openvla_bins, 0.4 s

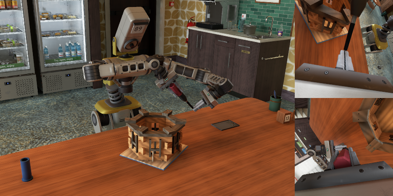R 158 -30 1629, 64 67 38, -76 64 14, 30. L 264 59 1747, -75 61 26, -25 -62 74, 2. Base. Camera 827, 1 -94 -34

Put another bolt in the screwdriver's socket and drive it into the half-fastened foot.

129 128 128 99 101 96 0 128 128 128 132 130 132 0 128 128 128
